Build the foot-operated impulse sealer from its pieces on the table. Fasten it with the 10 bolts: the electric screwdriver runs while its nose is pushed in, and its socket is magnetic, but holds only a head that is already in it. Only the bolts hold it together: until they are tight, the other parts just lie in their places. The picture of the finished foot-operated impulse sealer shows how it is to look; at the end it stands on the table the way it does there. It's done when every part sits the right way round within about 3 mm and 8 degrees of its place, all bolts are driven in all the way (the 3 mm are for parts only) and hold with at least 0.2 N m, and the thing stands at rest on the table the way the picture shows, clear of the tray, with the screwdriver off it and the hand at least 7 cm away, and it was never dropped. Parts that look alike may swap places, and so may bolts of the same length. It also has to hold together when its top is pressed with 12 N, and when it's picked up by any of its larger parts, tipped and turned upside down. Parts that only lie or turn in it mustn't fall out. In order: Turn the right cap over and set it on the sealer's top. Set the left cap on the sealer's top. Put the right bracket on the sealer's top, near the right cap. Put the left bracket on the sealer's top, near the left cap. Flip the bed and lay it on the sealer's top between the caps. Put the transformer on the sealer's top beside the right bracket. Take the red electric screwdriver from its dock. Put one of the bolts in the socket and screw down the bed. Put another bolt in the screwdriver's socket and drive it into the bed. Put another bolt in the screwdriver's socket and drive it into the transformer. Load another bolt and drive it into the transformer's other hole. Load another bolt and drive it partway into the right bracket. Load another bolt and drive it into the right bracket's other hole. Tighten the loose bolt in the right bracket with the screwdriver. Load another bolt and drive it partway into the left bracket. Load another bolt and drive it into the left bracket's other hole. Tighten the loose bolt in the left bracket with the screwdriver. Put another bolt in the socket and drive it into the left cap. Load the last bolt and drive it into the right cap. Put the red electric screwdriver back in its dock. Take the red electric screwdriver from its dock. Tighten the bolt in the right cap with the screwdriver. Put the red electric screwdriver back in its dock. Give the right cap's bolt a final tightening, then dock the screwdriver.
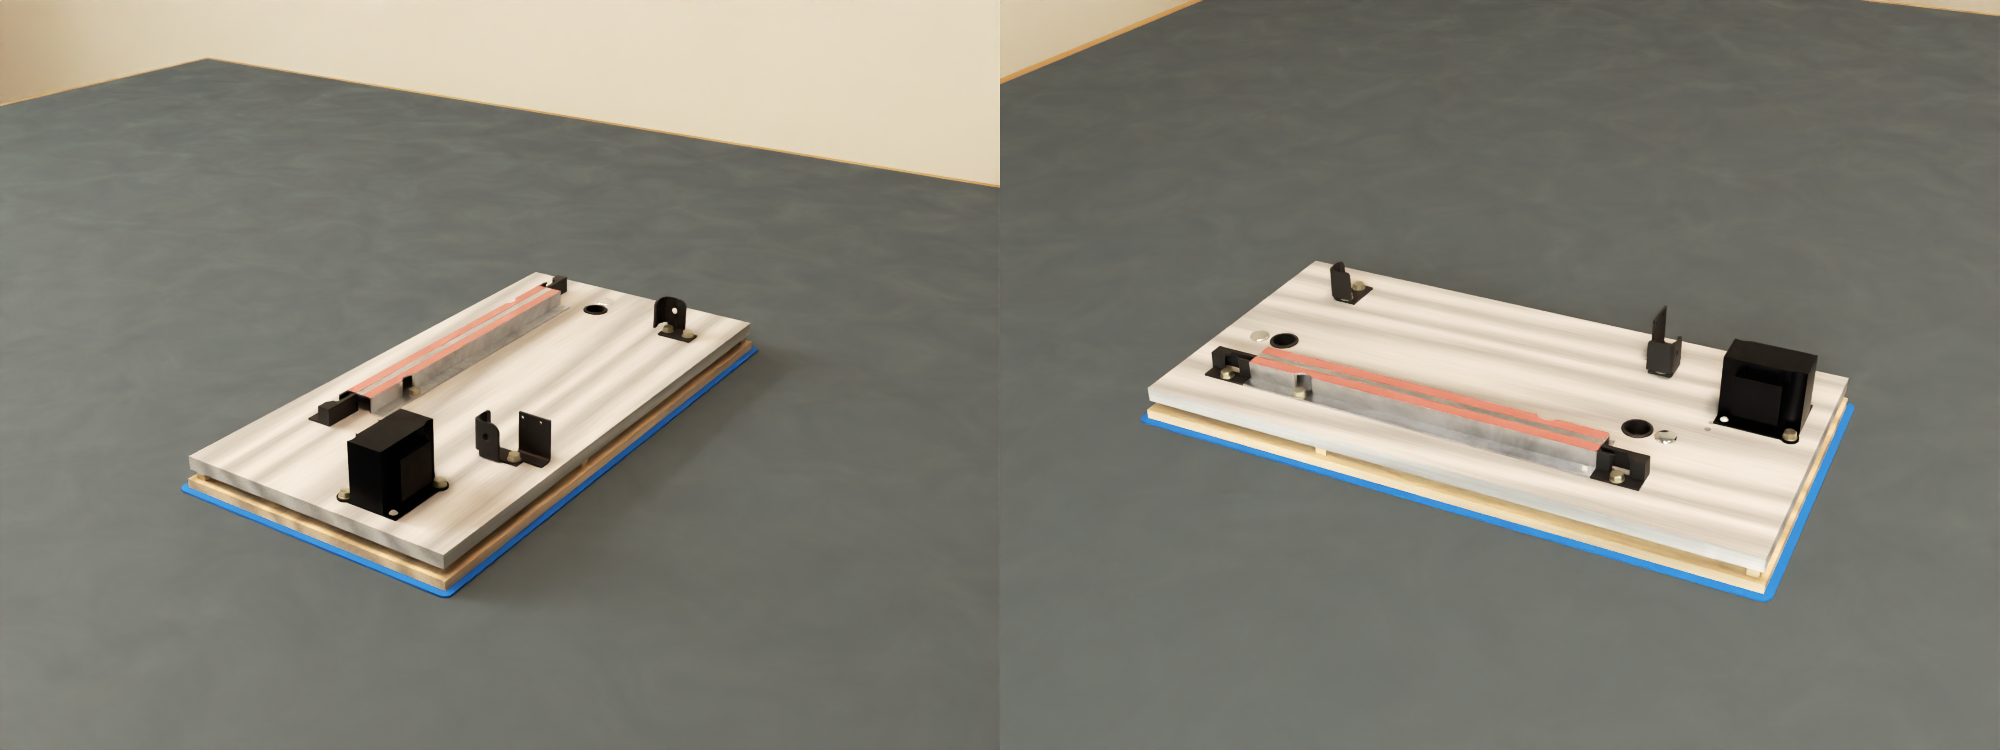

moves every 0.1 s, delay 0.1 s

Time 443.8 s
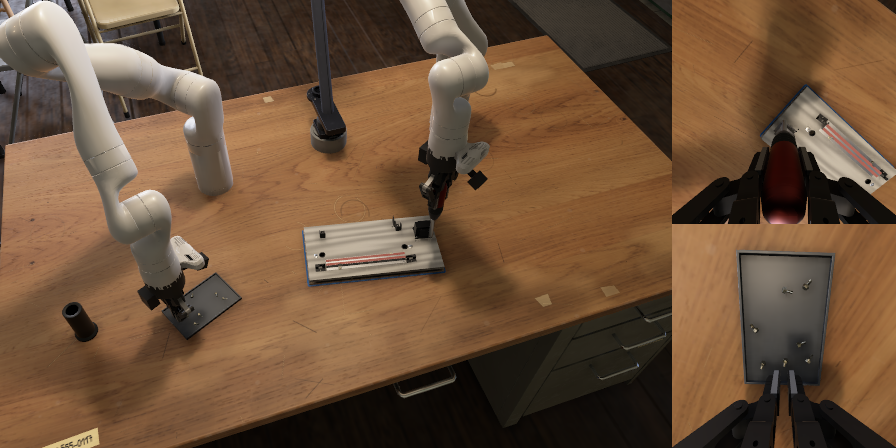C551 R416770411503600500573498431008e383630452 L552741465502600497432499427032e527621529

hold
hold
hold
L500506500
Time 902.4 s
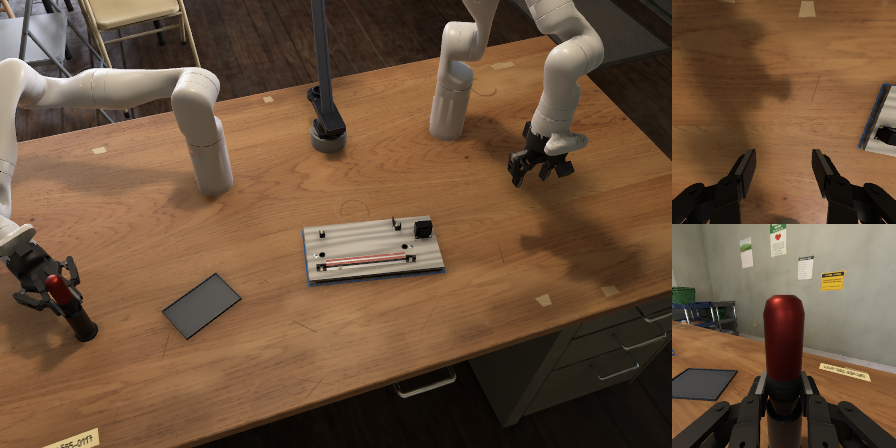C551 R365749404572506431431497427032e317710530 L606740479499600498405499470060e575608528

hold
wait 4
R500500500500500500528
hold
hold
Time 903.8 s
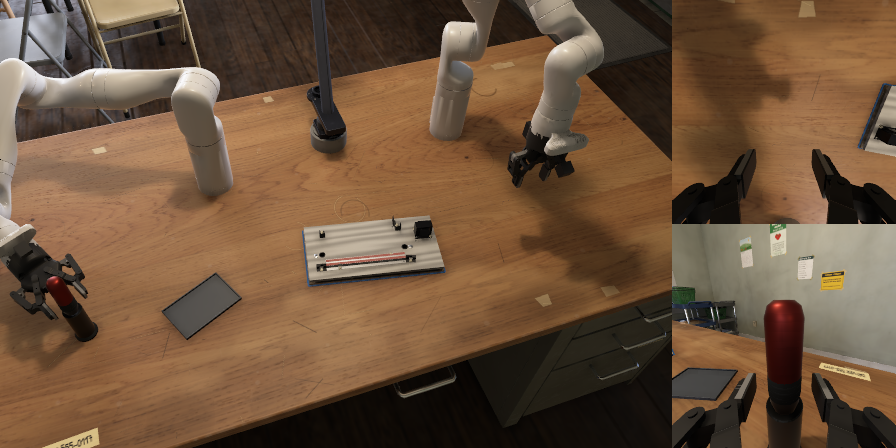C551 R365749404572506431431497427060e317710530 L606740479499600498405499470060e575607528

R494500504
R490499509
R484499515
R480498518
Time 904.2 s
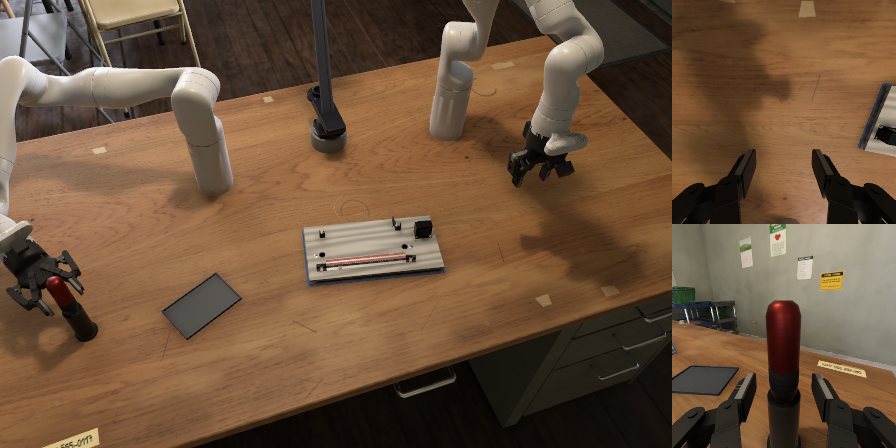C551 R362749407572506431431497427060e317709532 L606740479499600498405499470060e575607528

R478498519
R479498518
R485499513
R490498509
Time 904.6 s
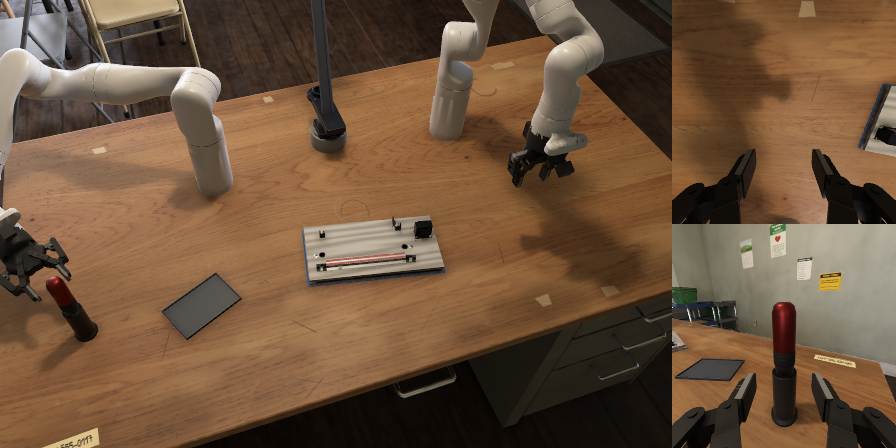C551 R353748415572506431431497428060e318708537 L606740479499600498405499470060e575607528

R496499504
hold
R500500500
hold
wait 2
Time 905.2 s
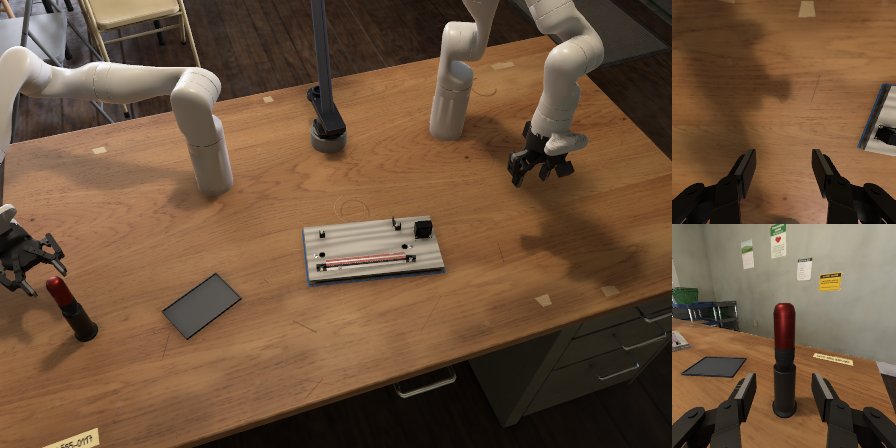C551 R352748417572506431431497427060e318707538 L606740479499600498405499470060e575607528

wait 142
L500499500500501500500
R500498500502501501500 L499497499500502501500
R499494500505501502500 L498495498500504503500
R498489501509501503500 L496493497499507505500
R499486501512501504500 L492492495499511506500
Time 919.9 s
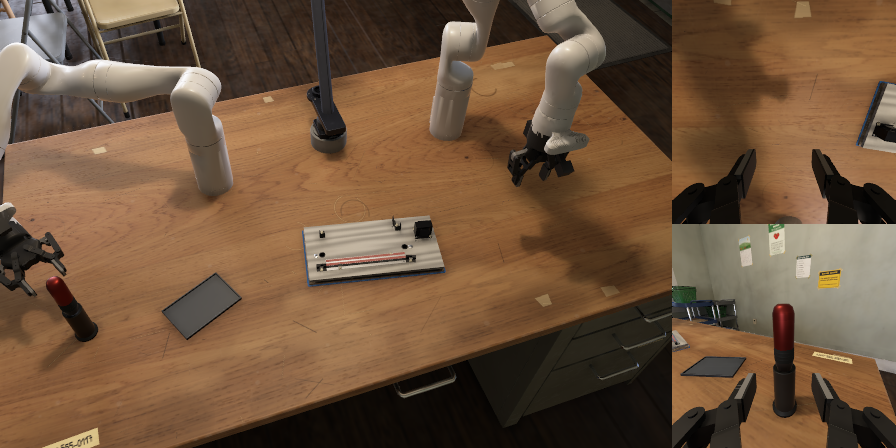C551 R351747417572510431431499428060e318704539 L606739479497600498404497473060e576607528

R499482501515502505500 L489493493499513508500
R500480501517502506500 L486496492499515510500
R500479500518503507500 L484501492498515510500
R501479499518503507500 L483503490497515510500
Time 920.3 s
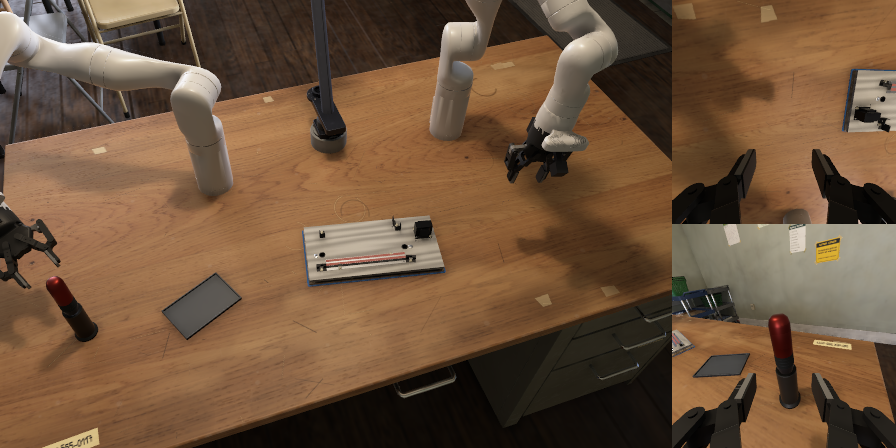C551 R351740417569529433429510431060e321681536 L601736477486599499401486492060e579608527

R502480498518504507500 L482506491497515510500
R504480498518505507500 L482507490496515510500
R504480497517505507500 L483508491495515510500
R503480496516506508500 L484509491494515510500
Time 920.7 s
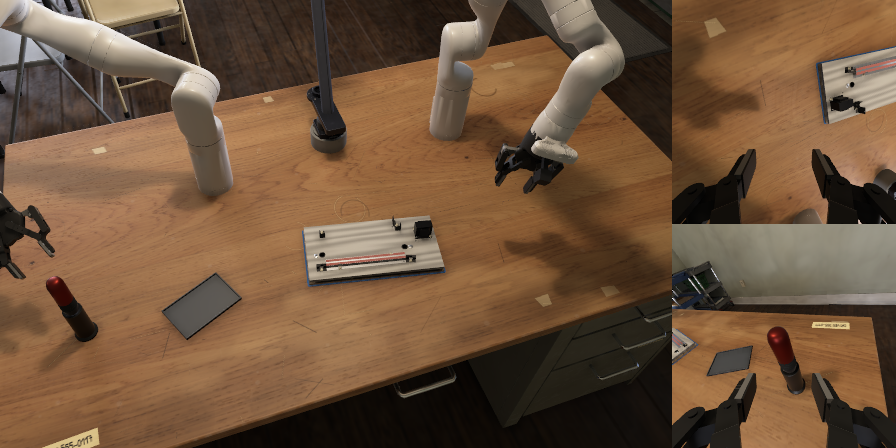C551 R352732417561552440423520439060e331654528 L594737473472596499405472515060e584610522

R505481495516506508500 L484509491494514510500
R506481495516507508500 L483510491494514510500
R507482494516507508500 L485510490493514510500
R507481493516507509500 L485511491493514510460
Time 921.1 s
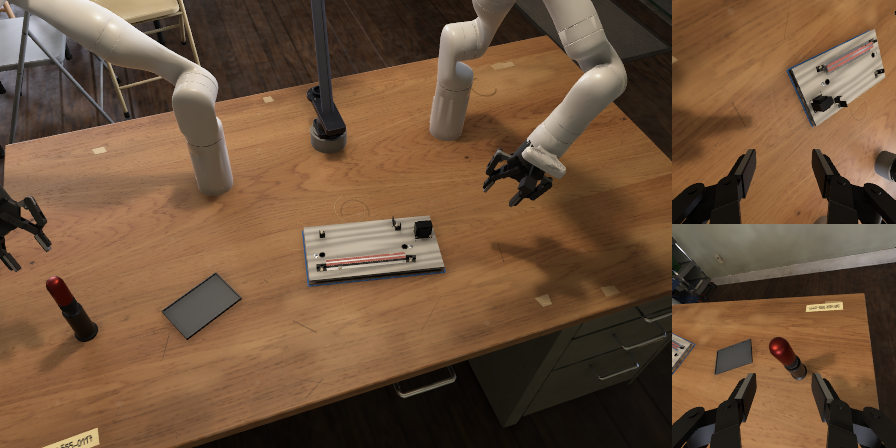C551 R354724415549571450416525452060e346632518 L587741470458591499416461538060e590613516

R509482492516507509500 L485512491492513510460
R509483490515508509500 L483512492492513510460
R510487489515508510500 L483512492491513510500
R511490489514509510500 L483511491491513510460
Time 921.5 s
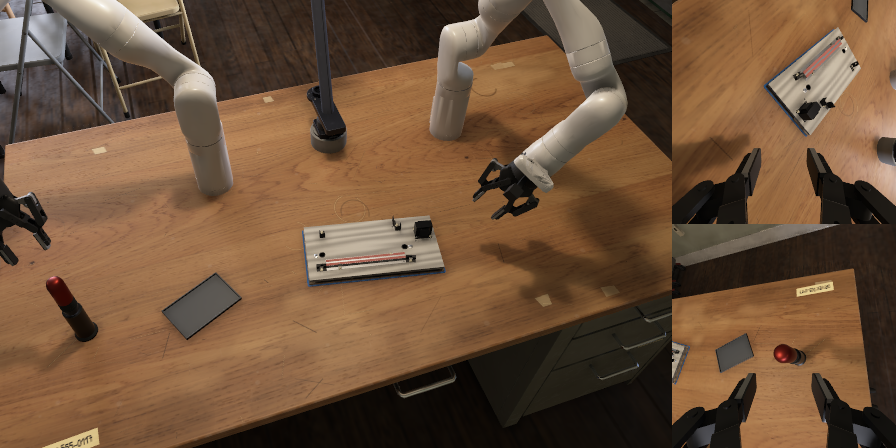C551 R357716412535586464408524468060e362619505 L580746466445584500432456558039e598619509

R512495489513509510500 L484512491490512510500
R511502490513509511500 L483512492490512510500e517518484
R511508491513509512500 L484512493490511509500
R509512493513509512500 L484511492489511509500
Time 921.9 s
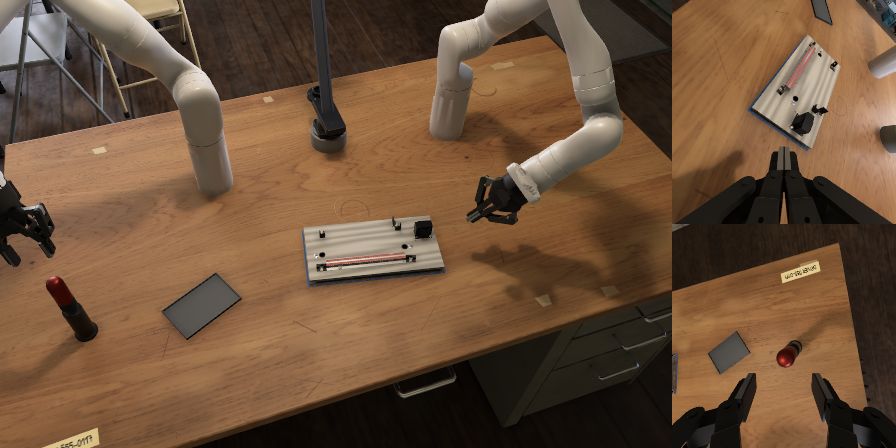C551 R361714408518596479402515485060e374614493 L573752463433575500452456576000e606626502

R505515496511508510500 L485512492488510510500
R503514497509507509500 L484512493488510510500
R501511499506505507500 L485512493488510510500
R502507498504502504500 L485512492488510509500
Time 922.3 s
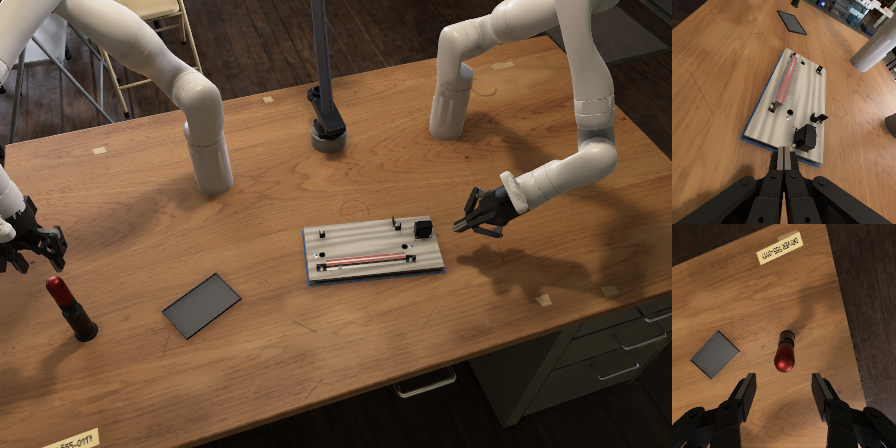C551 R363719406502600494400502499060e381615481 L566757459423564500471465589000e615635496

R500504500502501502500 L484513493488509509500
L484511494487508510500
L484511494486508510500
L483511494486507509500
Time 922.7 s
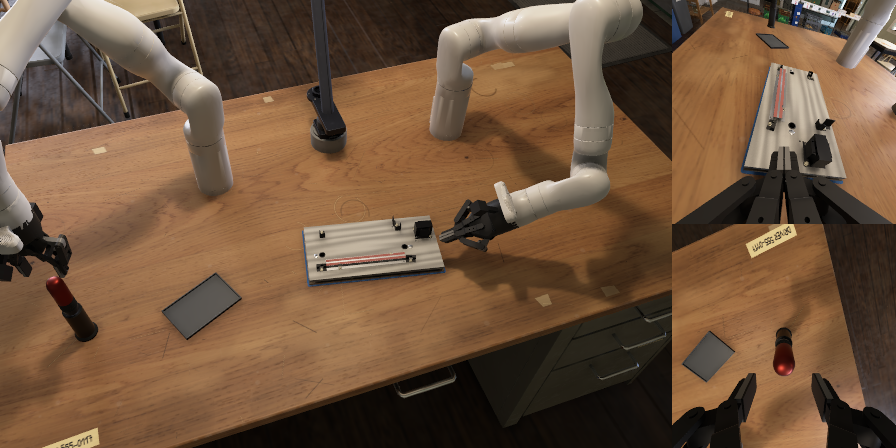C551 R364721406498600497400498502060e382615478 L559762456415553501488479597000e623647490

L483510496488506508500
L488509497490505507500
L491506498493504505500
L494504499496502503500
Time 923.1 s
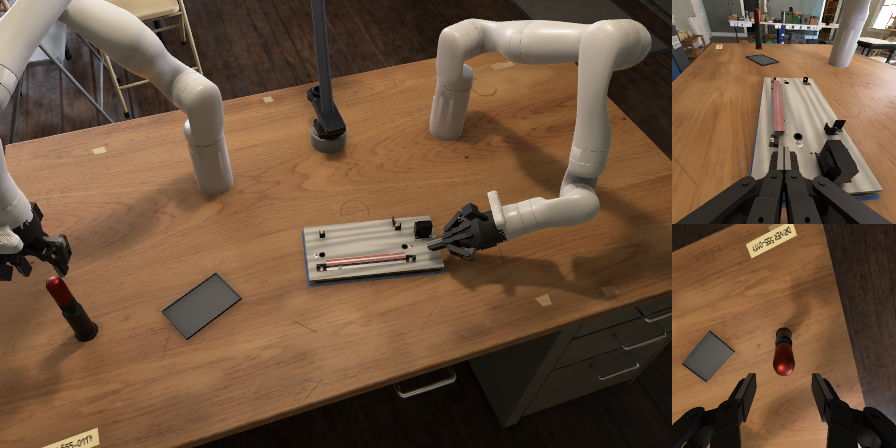C551 R364721406498600497400498502060e382615479 L553767454409542501500496600000e630659487

hold
hold
L500500500
Le497500498
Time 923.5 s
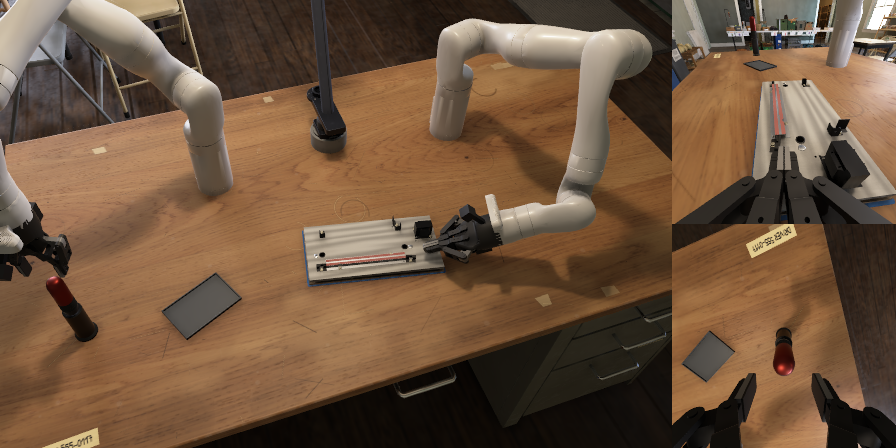C551 R364721406498600497400498502060e382615479 L551768453408540501501500600000e632662486

hold
hold
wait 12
R500501500
R501504500
